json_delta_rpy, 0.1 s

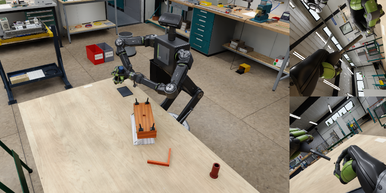R 482 -116 108, 54 82 -17, 83 -50 23, 0, tips 18 40 106, 19 52 108, 7 44 66, -10 42 58, -21 41 52. L 540 -70 242, 96 -29 0, 27 90 -35, 0, tips 16 -43 124, 17 -52 123, 6 -42 77, -10 -38 74, -22 -36 71. Base. Camera 1194 1400 1103, -45 -69 -56, -84 54 2

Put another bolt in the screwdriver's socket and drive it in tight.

{}
